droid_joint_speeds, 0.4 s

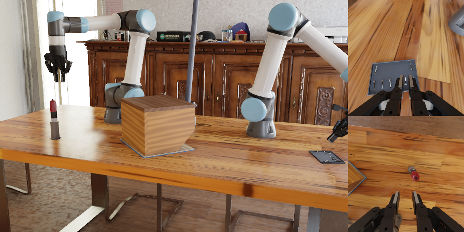R joints -27 -12 108 96 90 -33, 480 -482 302, 0 0 -100, 11 -99 0, 27. L joints -83 14 115 92 78 -165, 282 742 80, 13 -61 -78, -98 -21 0, 10. Camera 1868 603 491, -92 -33 -22, -34 94 0

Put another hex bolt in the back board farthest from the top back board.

[0.00, 0.00, 0.00, 0.00, 0.00, 0.00, 0.68, 0.00, 0.14, 0.06, 0.20, 0.00, 0.00, 0.88]
